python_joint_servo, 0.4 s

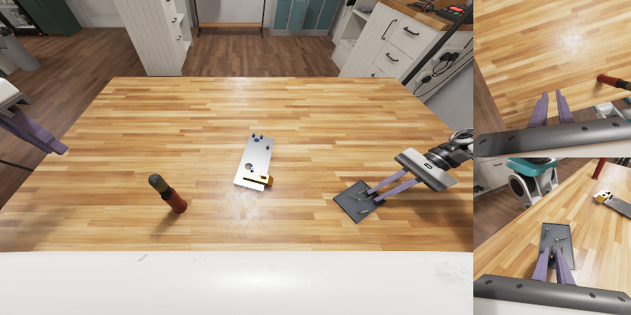R joints 53 68 -73 51 -58 100 44, 343 -466 23, -29 63 -72, 91 41 0, 17. L joints 70 80 -51 106 93 -110 17, 380 442 232, 0 0 -100, -14 -99 0, 20. Torso joints 333. Base. Head 0 55. Camera 142 0 531, 57 0 -82, 0 -100 0
right.servo_j([0.924, 1.185, -1.270, 0.898, -1.019, 1.747, 0.763])
right.gripper.move(0.017)
left.servo_j([1.229, 1.401, -0.884, 1.853, 1.617, -1.924, 0.298])
left.gripper.move(0.020)
torso.move(0.333)
base.move(0.000, 0.000, 0.000)
head.move(0.000, 0.960)

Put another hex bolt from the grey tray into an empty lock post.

right.servo_j([0.922, 1.178, -1.271, 0.885, -1.020, 1.747, 0.755])
right.gripper.move(0.027)
